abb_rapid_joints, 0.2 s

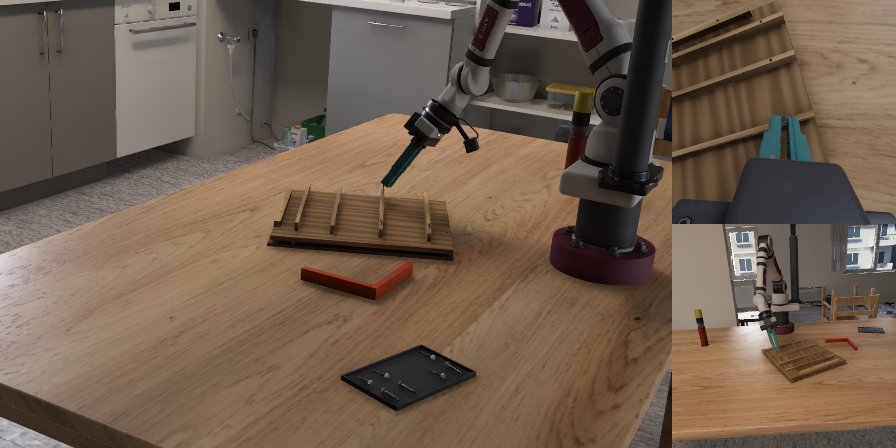R joints 17 34 126 95 26 -124, 422 -31 63, 48 25 -84, 10 -97 -23, 6. Camera -309 1556 567, 44 -84 -32, -87 -49 6
MoveAbsJ [16.8,34.4,125.9,95.4,26.3,-123.9], vmax, fine, tool0;
g_MoveTo 5.9;

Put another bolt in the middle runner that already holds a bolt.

g_MoveTo 3.0;
